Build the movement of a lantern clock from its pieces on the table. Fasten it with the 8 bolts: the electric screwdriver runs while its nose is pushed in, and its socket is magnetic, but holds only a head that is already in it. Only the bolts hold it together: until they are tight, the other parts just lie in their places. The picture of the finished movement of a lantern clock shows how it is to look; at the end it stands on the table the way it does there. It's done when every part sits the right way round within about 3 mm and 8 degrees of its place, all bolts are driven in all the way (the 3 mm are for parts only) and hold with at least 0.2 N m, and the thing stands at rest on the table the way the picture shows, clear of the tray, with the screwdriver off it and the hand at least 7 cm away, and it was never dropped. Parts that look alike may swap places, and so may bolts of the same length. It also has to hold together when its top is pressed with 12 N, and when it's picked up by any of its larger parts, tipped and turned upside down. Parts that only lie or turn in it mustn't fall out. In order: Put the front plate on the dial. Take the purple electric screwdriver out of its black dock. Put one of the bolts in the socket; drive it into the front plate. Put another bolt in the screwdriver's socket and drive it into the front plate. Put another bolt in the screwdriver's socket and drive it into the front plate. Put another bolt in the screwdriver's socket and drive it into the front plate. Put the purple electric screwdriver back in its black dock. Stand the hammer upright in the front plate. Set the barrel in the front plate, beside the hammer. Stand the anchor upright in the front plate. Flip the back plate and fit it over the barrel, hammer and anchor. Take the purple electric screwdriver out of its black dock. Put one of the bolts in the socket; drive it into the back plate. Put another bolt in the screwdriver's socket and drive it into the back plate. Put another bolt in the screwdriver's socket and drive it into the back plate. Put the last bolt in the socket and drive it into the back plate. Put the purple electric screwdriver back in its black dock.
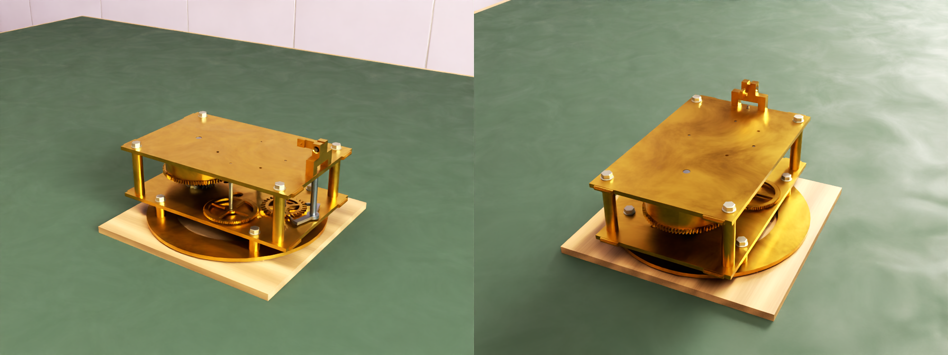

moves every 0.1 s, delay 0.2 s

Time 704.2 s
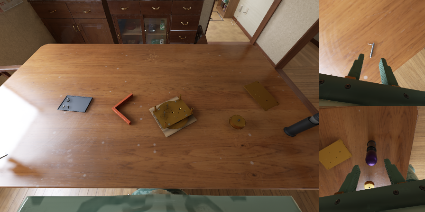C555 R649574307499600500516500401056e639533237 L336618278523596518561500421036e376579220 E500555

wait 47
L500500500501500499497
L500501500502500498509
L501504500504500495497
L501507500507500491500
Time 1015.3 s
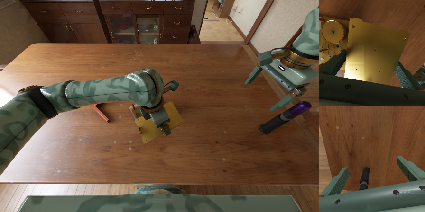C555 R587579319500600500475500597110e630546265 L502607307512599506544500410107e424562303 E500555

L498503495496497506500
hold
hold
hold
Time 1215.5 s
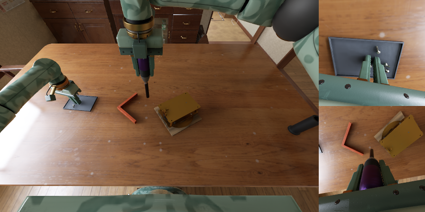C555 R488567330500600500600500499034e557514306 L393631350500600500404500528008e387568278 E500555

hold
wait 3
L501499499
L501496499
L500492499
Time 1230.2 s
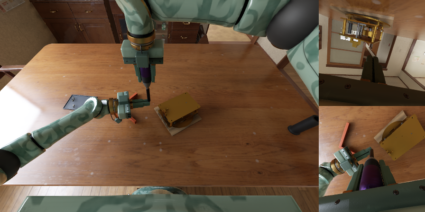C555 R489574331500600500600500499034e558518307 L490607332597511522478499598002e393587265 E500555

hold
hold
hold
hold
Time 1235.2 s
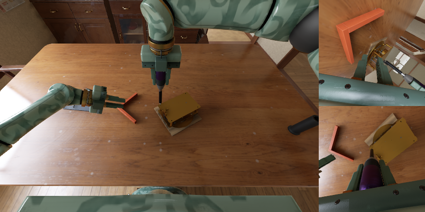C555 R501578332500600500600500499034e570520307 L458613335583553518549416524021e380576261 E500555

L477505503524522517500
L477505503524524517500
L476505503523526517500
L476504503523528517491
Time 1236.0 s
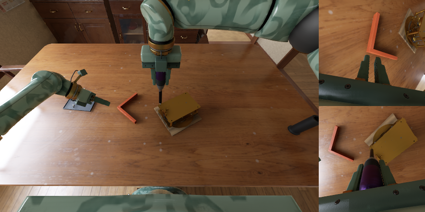C555 R501578332500600500600500499034e570520307 L437617338561578513562463431012e379572263 E500555

L477504502516531515500
L476504502514531515500
L476504502513532515500
L475504502512533515500
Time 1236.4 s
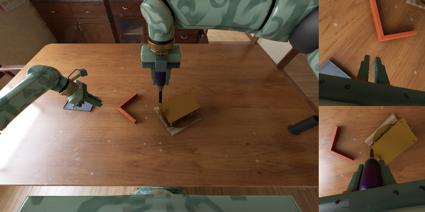C555 R501578332500600500600500499034e570520307 L427619339547588509529495404012e379571266 E500555

L476504502510533514500
L476504503509533514500
L477504502508534513500
L476504502507535513500
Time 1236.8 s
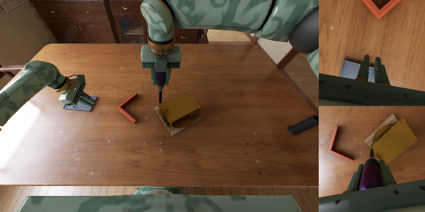C555 R501578332500600500600500499034e570520307 L418621341533594506487511402012e380570267 E500555

L476504503505535513500
L475504503503535512500
L473503504502534512500
L471502504501532511500
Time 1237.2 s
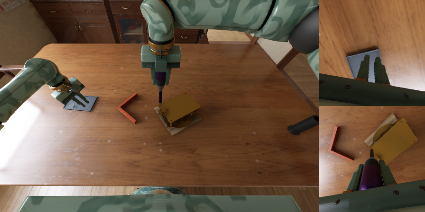C555 R501578332500600500600500499034e570520307 L407623342515599502433512427012e382570271 E500555

L471502504500525508500
L471503504500517506500
L476502503501509503500
L484501502501504501500
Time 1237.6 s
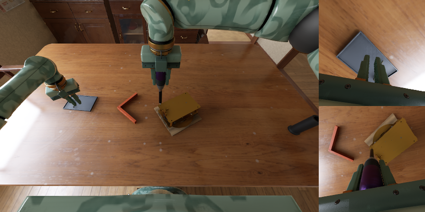C555 R501578332500600500600500499034e570520307 L396624344503600499409502458012e383569272 E500555

L491500501
hold
hold
hold
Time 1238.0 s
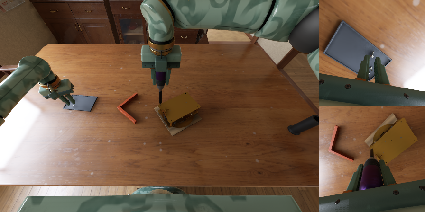C555 R501578332500600500600500499034e570520307 L389625345500600500406500466012e383569273 E500555

hold
hold
hold
hold
hold
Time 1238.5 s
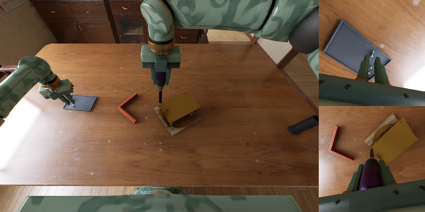C555 R501578332500600500600500499034e570520307 L389625345500600500406500466012e383569273 E500555

hold
hold
hold
hold
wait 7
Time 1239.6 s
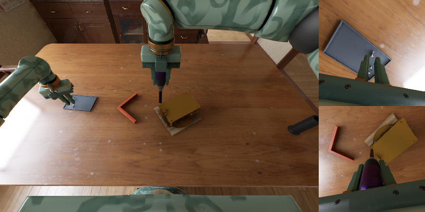C555 R501578332500600500600500499034e570520307 L389625345500600500406500466012e383569273 E500555

hold
hold
hold
hold
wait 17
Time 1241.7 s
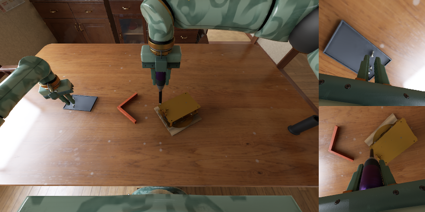C555 R501578332500600500600500499034e570520307 L389625345500600500406500466012e383569273 E500555

hold
hold
hold
hold
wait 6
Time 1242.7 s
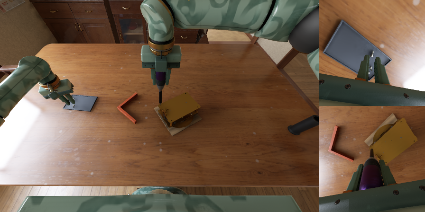C555 R501578332500600500600500499034e570520307 L389625345500600500406500466012e383569273 E500555

hold
hold
hold
hold
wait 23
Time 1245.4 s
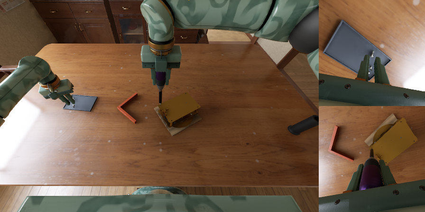C555 R501578332500600500600500499034e570520307 L389625345500600500406500466012e383569273 E500555

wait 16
R500499500 L500501499
R501501500 L501503499
R501502500 L501506499
R501503501 L501508499
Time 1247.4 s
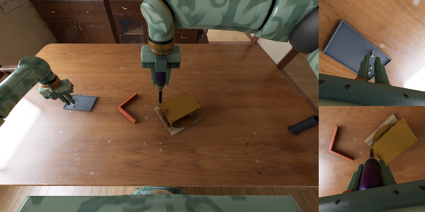C555 R501578332500600500600500499034e570520307 L389626345500600500406500466012e383569272 E500555

R501503501 L500508498
R501503500 L500507498
R501502500 L500505499
R501502499 L500503499500500501487
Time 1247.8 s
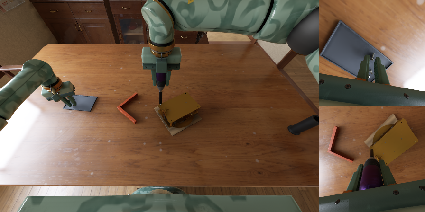C555 R501580332500600500600500499034e570521307 L389629345500600500406500466012e384571272 E500555

R500502499
R500503499 L500500500500500500500
R500501499 L500499500
R500500499 L500497501
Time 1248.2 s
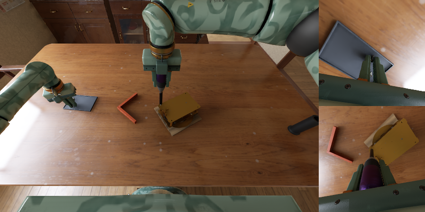C555 R502582332500600500600500499034e570522307 L389630345499600500406499466008e384571272 E500555

L501496503
L501497505
L501499506
L501501505
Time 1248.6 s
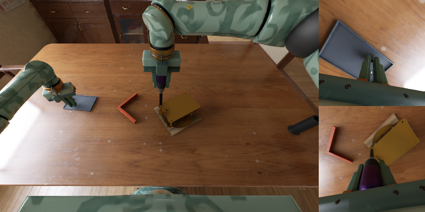C555 R502582332500600500600500499034e570522307 L389630345500600500406500466008e384571273 E500555

L501502503
L500502501500500500514
L500501500500500500505
hold
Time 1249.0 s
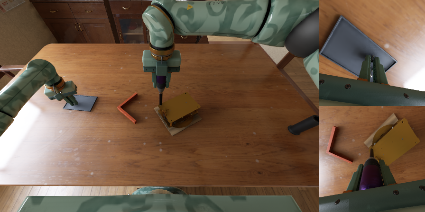C555 R502582332500600500600500499034e570522307 L389630347500600500406500466008e386571275 E500555

hold
hold
L500498500
L500497500
L500495499
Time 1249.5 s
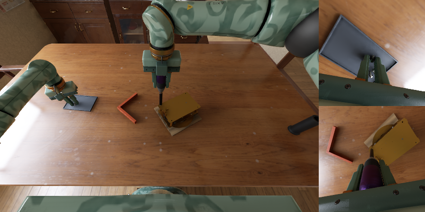C555 R502582332500600500600500499034e570522307 L389630348500600499406500466013e386571275 E500555

L500492498500500500497
L501491498500500500506
L501492497
L501493495
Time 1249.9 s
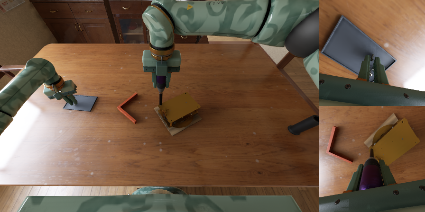C555 R502582332500600500600500499034e570522307 L389628347500600500406500466009e386571275 E500555

L502495494
L502496494
L502497495
L501498496
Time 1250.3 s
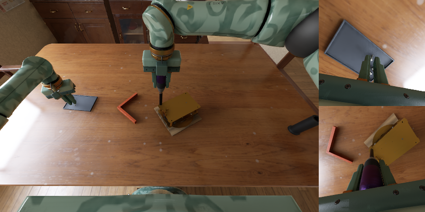C555 R502582332500600500600500499034e570522307 L390626346500600500406499466009e384570274 E500555

hold
L500499498
hold
hold
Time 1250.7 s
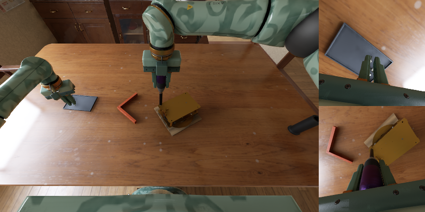C555 R502582332500600500600500499034e570522307 L390625344500600499406499466009e383569272 E500555

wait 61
L501500499500501500500
R500499499 L501502499500502500500
R500501499 L500505500500505500500
R501502500 L499507500501508500500
R501502500 L499508500501508500500
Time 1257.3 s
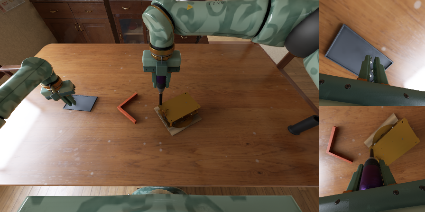C555 R502582332500600500600500499034e570522307 L391626344500600499405499468009e383570272 E500555

R501503500 L499508500500506500500
R501504500 L500507500500504500500
L500505500
R500503500 L500503500
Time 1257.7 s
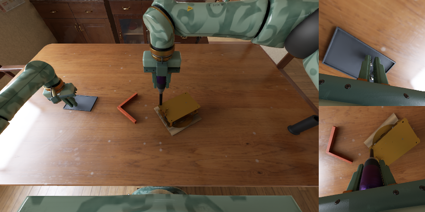C555 R502583332500600500600500499034e570523308 L390630345500600500402500478009e384571272 E500555

R500503500 L500502500
hold
L500500500500500500491
R501503500
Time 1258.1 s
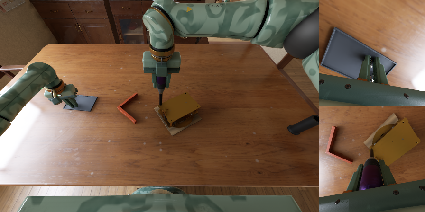C555 R502583332500600500600500499034e570523308 L390631345500600500402500479009e384572272 E500555

hold
R501503500
hold
L500498499
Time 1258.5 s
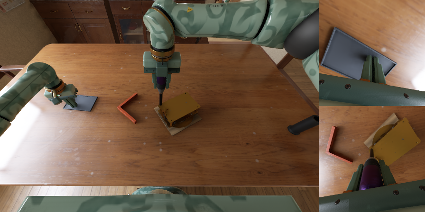C555 R502584332500600500600500499034e570523308 L390631345500600500402500479003e384572272 E500555

R500503500 L500496499
L500492500
L499489501
R501503500 L499490500
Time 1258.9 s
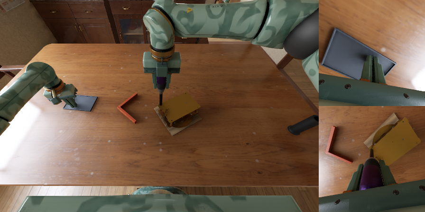C555 R502584332500600500600500499034e570523308 L390630344500600500402500479003e384571272 E500555

R500504500 L500493500
L500495500
L500498500
R501503500
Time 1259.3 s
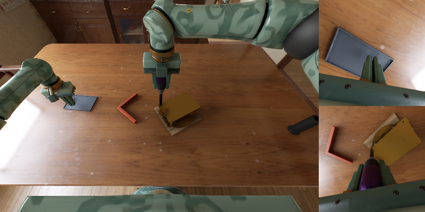C555 R502584332500600500600500499034e570523308 L390626345500600500402500479003e383570272 E500555

hold
R501504500
hold
hold
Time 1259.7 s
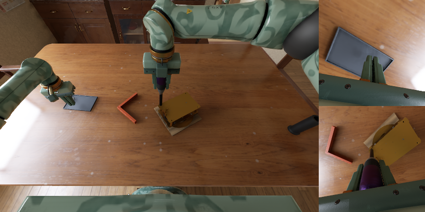C555 R502584332500600500600500499034e570524308 L390626345500600500402500479002e383570272 E500555

R500504500
hold
hold
R501503500
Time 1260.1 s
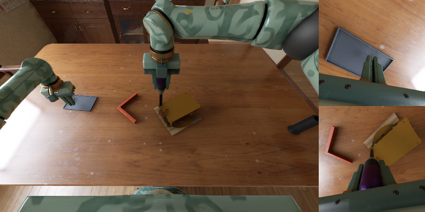C555 R502585332500600500600500499034e570524308 L390626345500600500402500479002e383570272 E500555

hold
hold
hold
hold
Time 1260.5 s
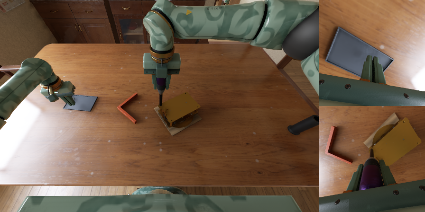C555 R502585332500600500600500499034e570524308 L390626345500600500402500479002e383570272 E500555

hold
hold
hold
hold
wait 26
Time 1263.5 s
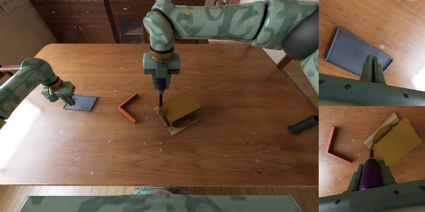C555 R502585332500600500600500499034e570524308 L390626345500600500402500479002e383570272 E500555

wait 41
R501502499 L503499500500496499500
R501500499 L507498499500491497500
R500497499 L513498498500484495500
R500494499 L518498497500477492500
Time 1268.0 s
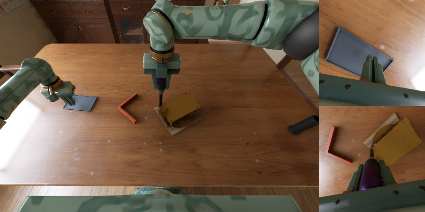C555 R502585332500600500600500499034e570524308 L390626345500600500403500477002e383570272 E500555

R499489499 L523497497499471491500
R498481499 L525495497498468490500
R494477498 L525495497497467489500
R489476498 L524495498497468488500
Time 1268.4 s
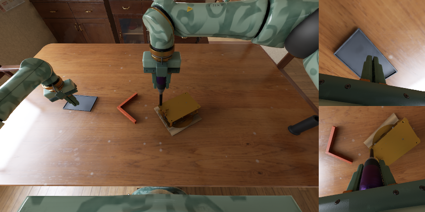C555 R501581332500600500600500499034e570521307 L399625343512599502419510442002e382570270 E500555

R483478498 L525496498495468488500
R479480497 L525496497494468488500
R479483496 L526496496492468487500e500505494
R480485496 L526495496491468487500
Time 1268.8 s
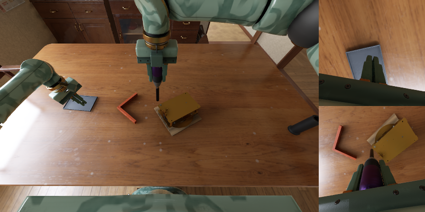C555 R497573332500600500600500499034e566517307 L408623343525597505451516414002e381570269 E500555

R485489497 L526496496490469487500
R491493499 L525496496489470487500
R497496499 L526495496488471487500
L526495497487471487500
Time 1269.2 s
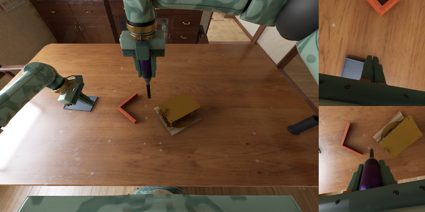C555 R489567330500600500600500499034e557513306 L420622341541591508504507400002e380572266 E500555

L526495497486471486500
L526495496485472486500
L525494496484473486500
L525494497483473485500
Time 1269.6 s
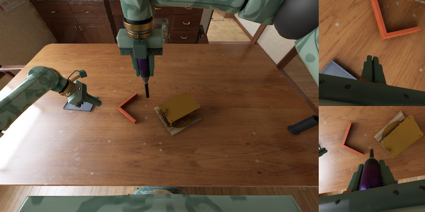C555 R488567330500600500600500499034e557513306 L429620340552585511540487409002e380573265 E500555

L525494497481473484500
L526494497480474484500
L526494497479475484500
L525495497478476485500
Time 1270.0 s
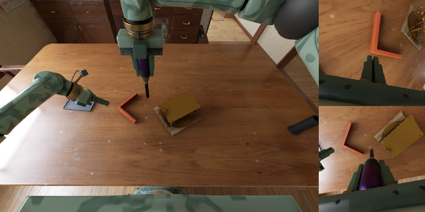C555 R488567330500600500600500499034e557513306 L441618339566574514567451443002e380575263 E500555

L525495497478478485500
L525494497478479484500
L524493496477480484500
L524493496476481484500
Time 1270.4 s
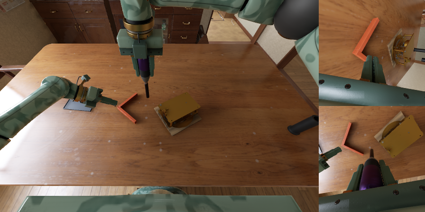C555 R488567330500600500600500499034e557513306 L451616338575564516566428482002e381576263 E500555

L525494496475482484500
L525495496475483484500
L524494496474484484500
L524494496474485483500
